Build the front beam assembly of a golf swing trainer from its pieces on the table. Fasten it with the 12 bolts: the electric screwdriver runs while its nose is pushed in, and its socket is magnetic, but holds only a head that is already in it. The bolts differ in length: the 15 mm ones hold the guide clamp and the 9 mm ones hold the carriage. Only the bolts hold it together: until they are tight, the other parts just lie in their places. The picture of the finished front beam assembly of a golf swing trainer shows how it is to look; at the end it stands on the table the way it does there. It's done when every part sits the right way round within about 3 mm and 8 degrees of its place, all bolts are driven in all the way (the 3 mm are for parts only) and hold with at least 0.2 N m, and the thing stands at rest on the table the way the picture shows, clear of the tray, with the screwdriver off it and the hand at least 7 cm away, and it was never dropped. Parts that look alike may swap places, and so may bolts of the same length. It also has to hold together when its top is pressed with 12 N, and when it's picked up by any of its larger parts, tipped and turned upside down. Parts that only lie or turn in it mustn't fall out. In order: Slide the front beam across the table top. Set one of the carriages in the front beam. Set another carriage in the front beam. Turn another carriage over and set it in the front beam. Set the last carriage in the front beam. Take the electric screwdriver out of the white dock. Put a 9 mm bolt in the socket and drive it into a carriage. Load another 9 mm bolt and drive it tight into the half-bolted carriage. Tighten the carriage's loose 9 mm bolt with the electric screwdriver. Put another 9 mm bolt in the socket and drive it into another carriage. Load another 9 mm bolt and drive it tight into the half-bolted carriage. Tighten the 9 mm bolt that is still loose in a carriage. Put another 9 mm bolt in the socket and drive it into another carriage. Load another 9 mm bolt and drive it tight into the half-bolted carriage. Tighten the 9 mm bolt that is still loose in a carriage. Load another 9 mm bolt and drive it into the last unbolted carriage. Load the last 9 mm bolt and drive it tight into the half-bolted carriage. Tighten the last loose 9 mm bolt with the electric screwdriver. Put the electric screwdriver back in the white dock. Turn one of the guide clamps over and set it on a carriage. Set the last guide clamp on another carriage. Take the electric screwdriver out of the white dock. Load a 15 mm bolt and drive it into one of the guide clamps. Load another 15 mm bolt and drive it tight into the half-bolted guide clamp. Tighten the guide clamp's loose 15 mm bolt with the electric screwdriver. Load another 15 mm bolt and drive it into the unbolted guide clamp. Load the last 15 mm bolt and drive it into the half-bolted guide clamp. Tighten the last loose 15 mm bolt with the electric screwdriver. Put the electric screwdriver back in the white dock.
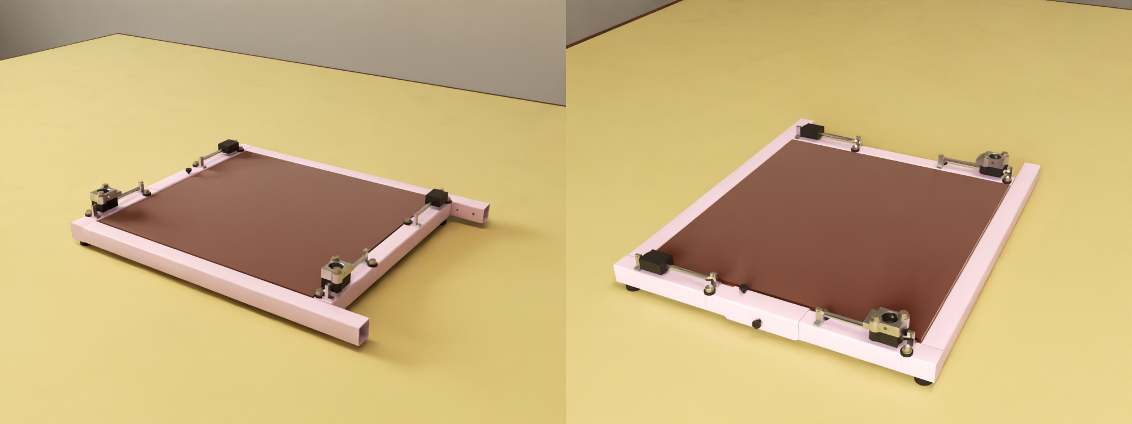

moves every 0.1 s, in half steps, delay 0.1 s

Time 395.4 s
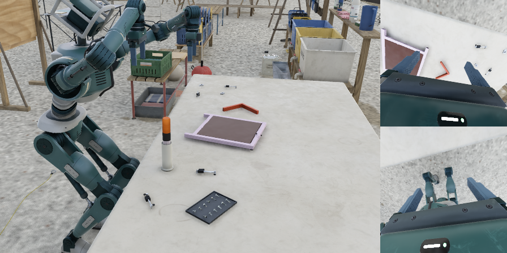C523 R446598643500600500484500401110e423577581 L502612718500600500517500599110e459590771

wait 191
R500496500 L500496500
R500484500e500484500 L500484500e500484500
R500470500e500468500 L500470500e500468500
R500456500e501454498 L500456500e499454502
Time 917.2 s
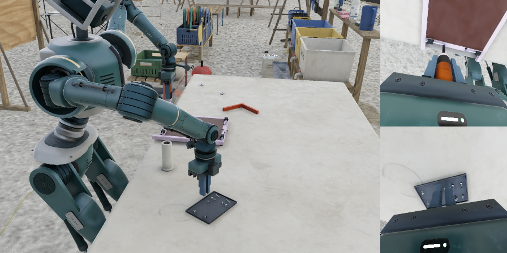C523 R515674515500600501567499574009e471578469 L476647670499600500484500401030e423545693

hold
hold
hold
hold
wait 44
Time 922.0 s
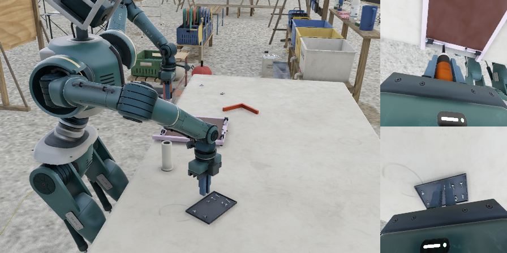C523 R515674515500600501567499574009e471578469 L476647670499600500483500401030e423544693

hold
hold
hold
hold
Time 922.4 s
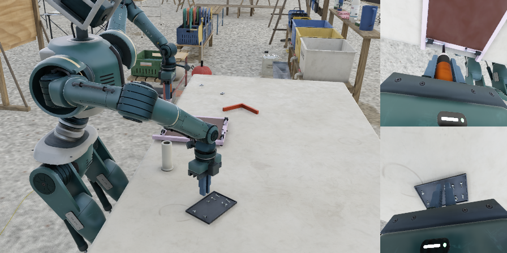C523 R515674515500600501567499574009e471578469 L476647670499600500483500401030e423544693

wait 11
R502502501
R503504499 L502508501
R503508499 L502506501500498500500
R504514497500502500500 L502502501501496498500
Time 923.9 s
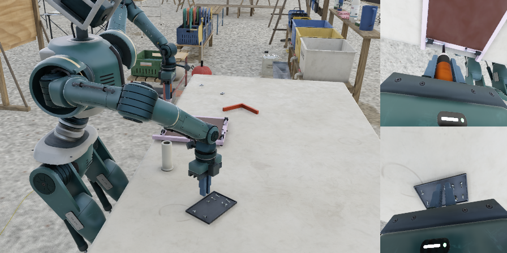C523 R515675515500600501567499574009e471578469 L476647670499600500484500401030e423544693

R505518496e501522498 L502494501501494498500
R505520496499504502500e500528496 L502484501499494497500
R504520497 L502478501e483492493
R503516499 L502472501500498500500
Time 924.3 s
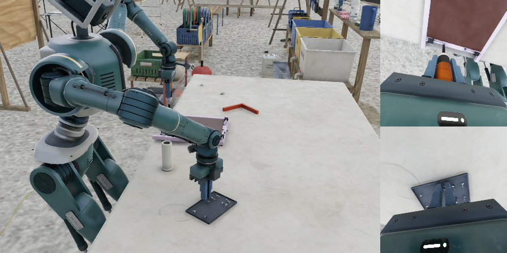C523 R516679514499600501569500573009e471583469 L476643670500600500488500401030e422542693

R500512500 L500476500
R502506501 L499482502
R499508502 L500492500
L500496500
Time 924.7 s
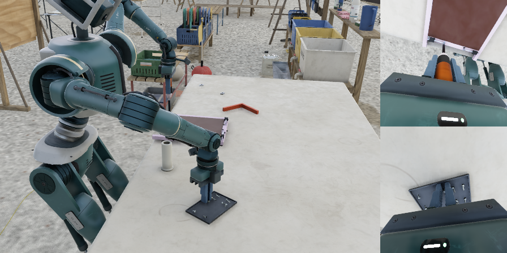C523 R516681514500600501569500573009e471585469 L476640670500600500488500401030e419541691

R498502499
R498502499
hold
R498502499500500500491
hold
R500502500
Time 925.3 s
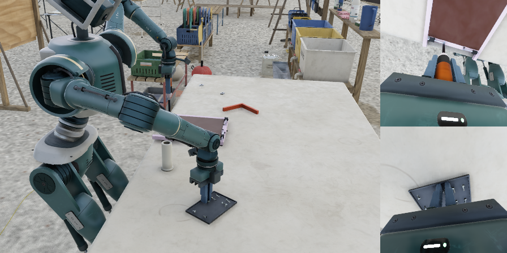C523 R516681514500600501569500573003e471585469 L476640670500600500488500401030e419541691

hold
hold
hold
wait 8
Le488520509
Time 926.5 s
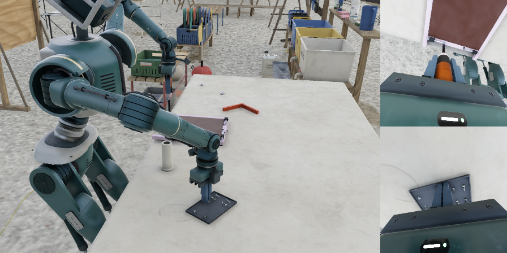C523 R516681514500600501569500573002e471585469 L476640670499600500488500401030e419541691

Le477542522
Le474554527
Le478554524
Le481552522
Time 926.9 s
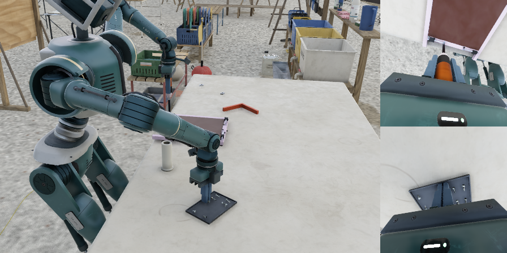C523 R516681514500600500569500573002e471585469 L476640670500600500488500401030e414552696

Le483550518
Le486550517
Le487550516
Le489548512
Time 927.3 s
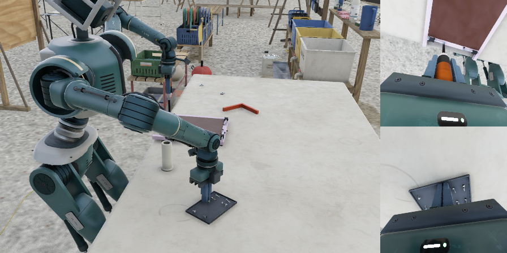C523 R516681514500600501569500573002e471585469 L476640670500600500488500401030e411562700

Le490548510
Le493546510
Le493546508
Le494544506
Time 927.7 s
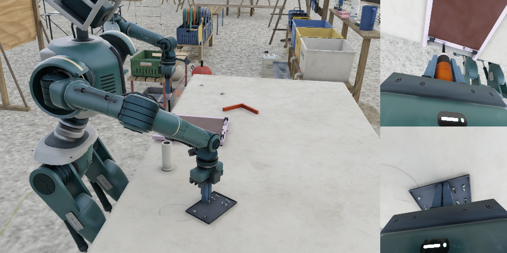C523 R516681514500600501569500573002e471585469 L476640670500600500488500401030e409572702

Le495544504
Le497544505
Le498544504
Le499540502
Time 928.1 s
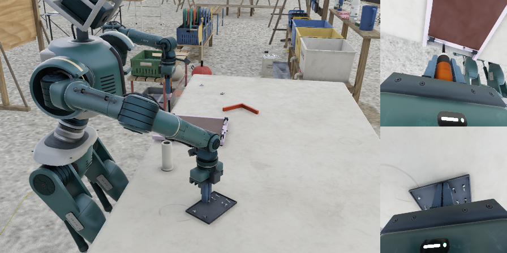C523 R516680514500600501569500573002e471585469 L476640670500600500488500401030e409582703

Re502498501 Le498544499
Le500544500
L501496498e503538499
R498496499 L502492492
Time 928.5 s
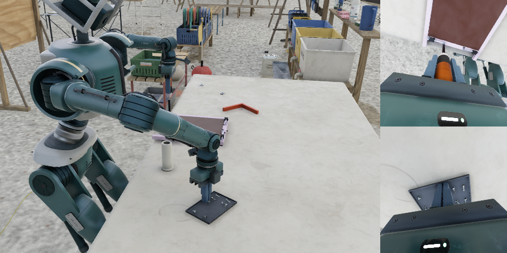C523 R516681514500600501569500573002e471584470 L476640670500600500488500401030e409591702

R499488502501498498500 L507484483
R498478504506490497500 L514474466
R497470505513478493500 L523458449
R494468506521466491500 L527444437
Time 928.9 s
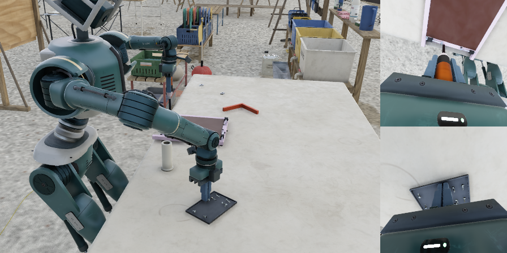C523 R516677515502600504565496576002e469582467 L478636665500600500488500401030e417590704

R491468509527454487500 L531436430
R490468510530446482500 L534434429
R486468513533444477500 L536438433500502500500
R487468516533444472500 L535452430
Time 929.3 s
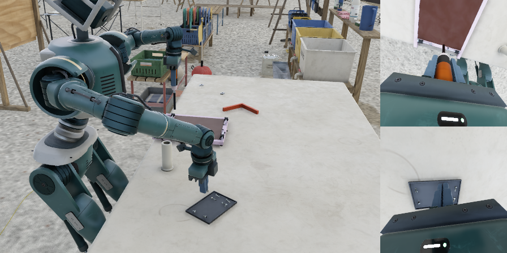C523 R513669518509596528528471591002e459584456 L486621648500600500487500401030e439585704

R489468517532444470500 L534466425e596462474
R489470517530446466500 L532482420
R487470516529448463500 L534494416
R482476516526452460500 L538500409498502499500e594468448
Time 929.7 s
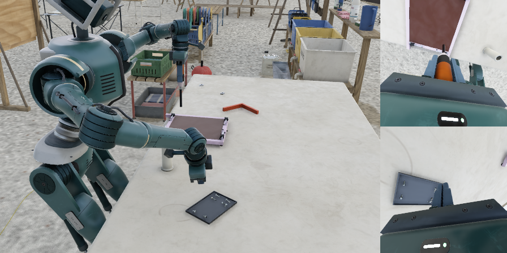C523 R510662521515583553482450584002e448589448 L493616631499600501487500401030e460578696

R481478515526454455500 L541498406
R476486514526456453500 L540496406
R474490515525458450500 L540498401
R472492519525462445500 L540500401
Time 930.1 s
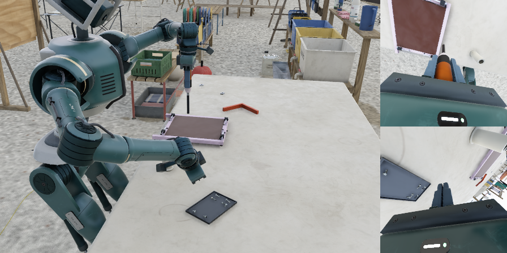C523 R506659524520568570444448565002e436597443 L501616614500600500486500401030e480572682

R469492520526464444500 L538504405500502500500
R470492518525468441500 L539504407e557484415
R472492514523472440500 L541502408
R474496511520476442500 L540500410
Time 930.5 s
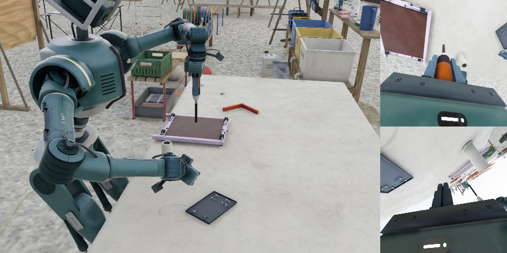C523 R500657528524544586413470540002e426608442 L509617593499600501486501401030e493569663

R478496511516482450500 L533500413
R484500509514486462500 L521500416498502499500
R489502508510492473500 L505496419
R495502504506496485500 L487494418
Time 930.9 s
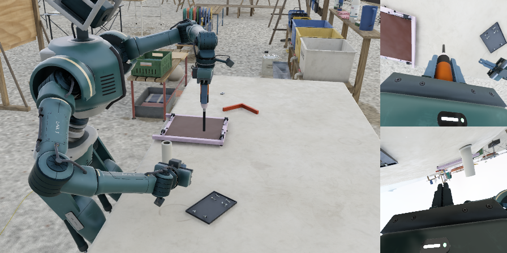C523 R495657529524526593404496526002e421615444 L515618574499600500485500401030e500568645

L470496418
L458498414
L454498409
L455496407500502500500
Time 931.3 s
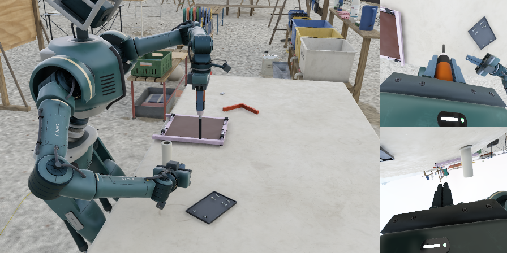C523 R495657530525524594403500526002e421616444 L508617556500600500485500401030e502566628

L456498408
L460502415
L463506425
L471510444
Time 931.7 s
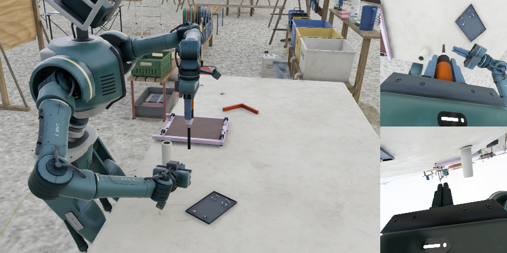C523 R495657530525524594403500526002e421616444 L499617537499600501484501401030e499566609

L481514460
L491516479
L497516494498502499500
L501510503
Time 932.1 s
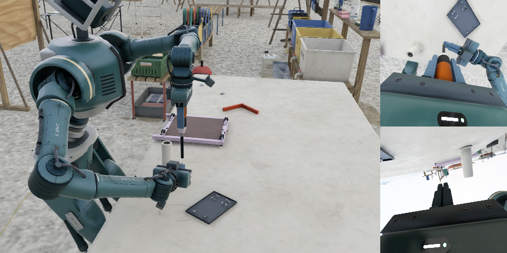C523 R495657530525524594403500526002e421616444 L495621529500600500484500401030e498567604

L501506503
hold
L500500500
hold
